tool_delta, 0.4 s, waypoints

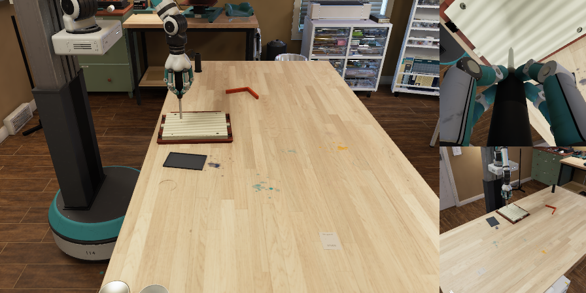R -161 547 1350, 1 100 -2, 6 -2 -100, 24, tips 0 -23 145, 19 -8 146, 12 14 146, -10 16 146, -21 -6 146. Base. Camera 1505, 0 52 86, 100 0 0

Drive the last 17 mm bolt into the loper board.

R476410495501500471485t501526483i464512470m479472475r519470473l537507472 B500500500
